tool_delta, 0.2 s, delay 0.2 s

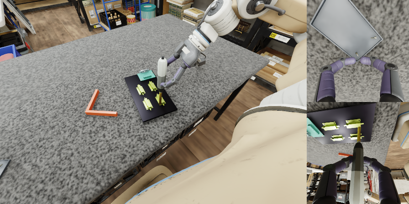R 31 308 338, -61 77 -16, 25 0 -97, 20, tips 0 -18 145, 0 18 145. L -499 441 95, -2 100 0, -76 -1 65, 9, tips 0 13 130, 0 -13 130. Base. Head -37 52. Camera 466, 0 79 61, 100 0 0

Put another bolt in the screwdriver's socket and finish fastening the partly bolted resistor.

R503501503500500500485t500533482i500455471 L500500500t500499500i500500500 B500500500
